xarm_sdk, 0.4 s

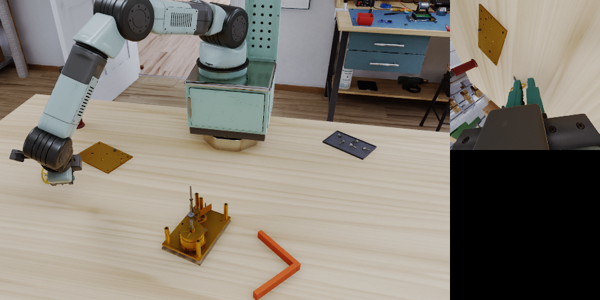R 413 -360 96, -55 -30 -78, 73 27 -62, 11. Camera 1126 196 719, -81 -16 -56, -19 98 0
arm.set_servo_cartesian([412.9, -360.2, 95.6, -141.2, 3.9, 113.7])
arm.set_gripper_position(95)

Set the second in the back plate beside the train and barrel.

arm.set_servo_cartesian([385.3, -458.0, 81.7, -130.1, 1.2, 117.2])
